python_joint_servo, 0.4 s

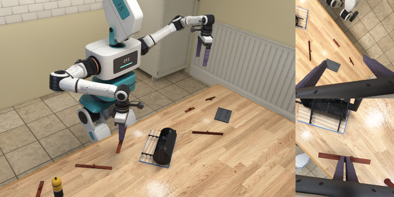R joints 122 58 -118 96 -74 88 -1, 468 -347 178, 0 -1 -100, 56 -83 1, 7. L joints 144 57 -121 84 -65 110 -106, 430 400 348, 1 0 -100, -78 63 0, 128. Torso joints 290. Base. Camera 1204 -1067 1094, -53 65 -55, 75 66 6
right.servo_j([2.125, 1.008, -2.059, 1.668, -1.292, 1.543, -0.015])
right.gripper.move(0.007)
left.servo_j([2.519, 0.999, -2.103, 1.458, -1.130, 1.913, -1.852])
left.gripper.move(0.128)
torso.move(0.290)
base.move(0.000, 0.000, 0.000)

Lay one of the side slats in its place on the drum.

right.servo_j([2.018, 0.786, -2.056, 1.626, -1.261, 1.405, 0.197])
right.gripper.move(0.000)
